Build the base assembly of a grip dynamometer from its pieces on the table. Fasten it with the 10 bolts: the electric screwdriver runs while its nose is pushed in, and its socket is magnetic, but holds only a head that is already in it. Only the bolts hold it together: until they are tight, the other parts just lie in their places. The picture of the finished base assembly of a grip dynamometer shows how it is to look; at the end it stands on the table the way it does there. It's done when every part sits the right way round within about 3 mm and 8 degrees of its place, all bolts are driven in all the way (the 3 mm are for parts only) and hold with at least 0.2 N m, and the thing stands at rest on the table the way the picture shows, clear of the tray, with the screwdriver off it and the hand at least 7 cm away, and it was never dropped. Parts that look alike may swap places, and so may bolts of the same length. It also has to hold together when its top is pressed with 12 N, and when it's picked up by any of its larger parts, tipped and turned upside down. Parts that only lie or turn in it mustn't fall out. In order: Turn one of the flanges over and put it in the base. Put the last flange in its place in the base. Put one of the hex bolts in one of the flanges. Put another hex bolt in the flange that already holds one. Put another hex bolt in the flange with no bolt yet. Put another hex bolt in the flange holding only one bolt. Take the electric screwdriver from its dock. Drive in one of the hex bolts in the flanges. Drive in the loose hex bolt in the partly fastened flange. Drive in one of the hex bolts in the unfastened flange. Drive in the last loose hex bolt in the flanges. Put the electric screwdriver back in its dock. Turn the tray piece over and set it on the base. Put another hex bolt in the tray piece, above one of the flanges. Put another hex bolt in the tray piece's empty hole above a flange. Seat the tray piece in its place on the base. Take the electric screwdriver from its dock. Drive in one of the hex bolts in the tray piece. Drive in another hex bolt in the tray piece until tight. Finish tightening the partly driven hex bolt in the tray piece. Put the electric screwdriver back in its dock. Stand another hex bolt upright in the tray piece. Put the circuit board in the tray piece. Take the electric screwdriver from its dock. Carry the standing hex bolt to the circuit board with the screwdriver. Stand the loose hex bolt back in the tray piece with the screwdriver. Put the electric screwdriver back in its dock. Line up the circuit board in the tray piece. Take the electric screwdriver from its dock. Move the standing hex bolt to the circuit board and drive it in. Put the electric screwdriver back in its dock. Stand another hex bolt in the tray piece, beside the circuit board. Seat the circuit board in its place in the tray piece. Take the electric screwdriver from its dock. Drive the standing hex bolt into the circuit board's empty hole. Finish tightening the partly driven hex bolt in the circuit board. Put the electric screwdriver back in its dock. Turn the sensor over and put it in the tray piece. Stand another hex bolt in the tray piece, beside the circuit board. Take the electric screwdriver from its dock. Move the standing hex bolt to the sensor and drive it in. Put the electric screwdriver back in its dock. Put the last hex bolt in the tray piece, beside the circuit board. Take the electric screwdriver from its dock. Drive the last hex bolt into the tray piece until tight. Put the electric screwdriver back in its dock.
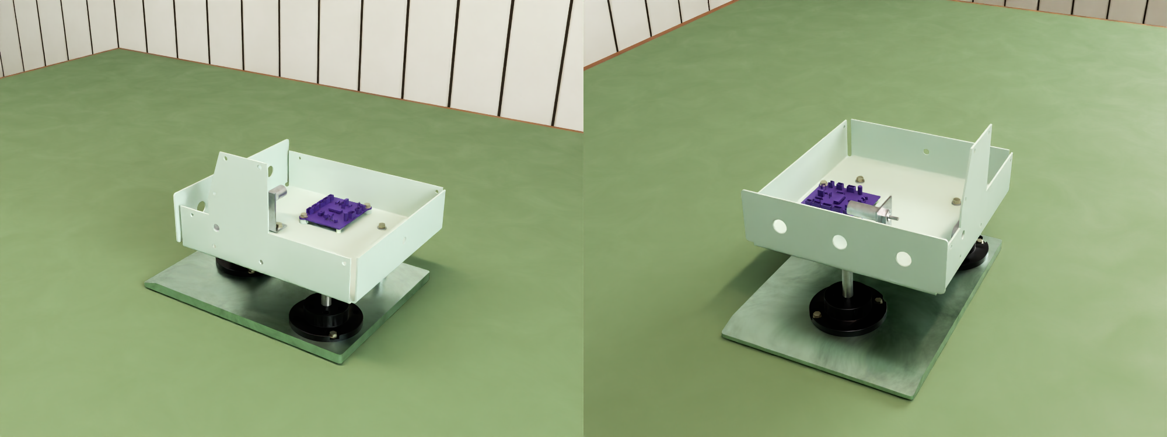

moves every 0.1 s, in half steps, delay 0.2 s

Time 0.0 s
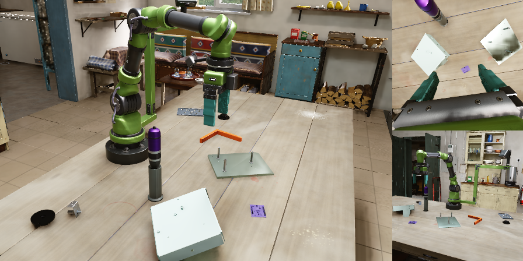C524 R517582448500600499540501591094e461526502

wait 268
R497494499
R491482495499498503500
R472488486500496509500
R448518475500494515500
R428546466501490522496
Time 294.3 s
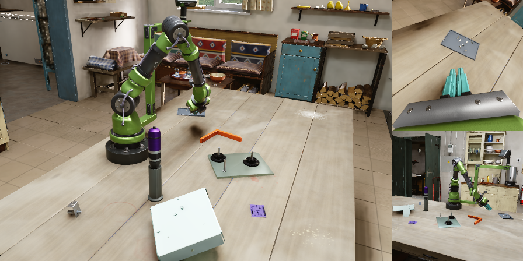C524 R506637597490571570580464548006e482533523

R521514382464484487500
R523510381464486487500
R523508383465488489500
R523508383465488489500
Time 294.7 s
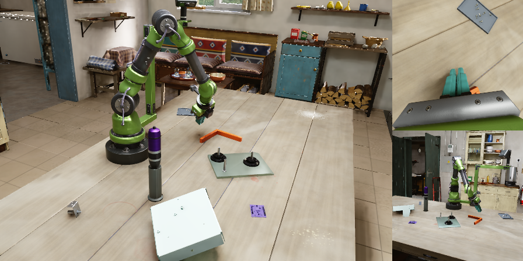C524 R512640569491588546568471567006e474528523

R522504384465490489500
R518498381465492489500
R516490382465492489500
R515486383466492491500
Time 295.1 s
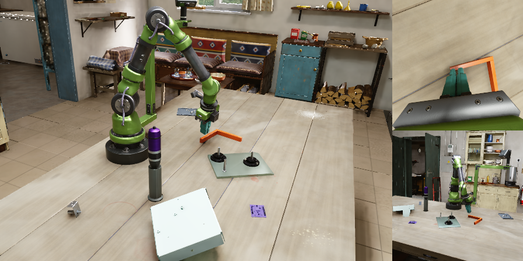C524 R516640548496597526562482577006e468526522

R514486391466494493500
R514492402468496492500
R510508432478496494500
R504526470490498498500
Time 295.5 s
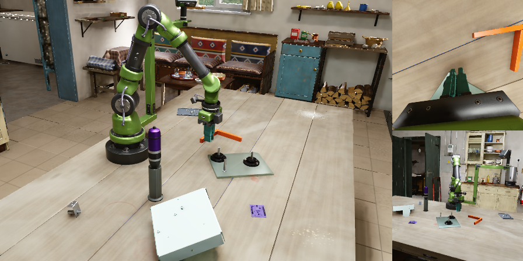C524 R519637523503600500557498582006e464524522

R501528493
hold
hold
hold
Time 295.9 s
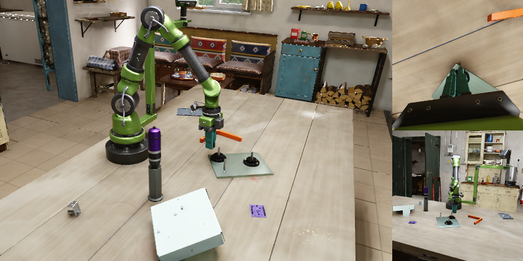C524 R520642521503600498556500583006e467525522

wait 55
R502506499
R501516497
R501524497500502500500
R499522498
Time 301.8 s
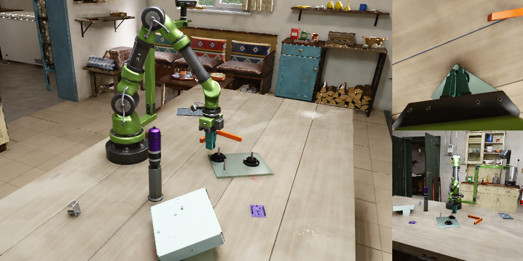C524 R520644520503600498557500583006e468526521

R500518500
R500512500
R500508500
R499506498
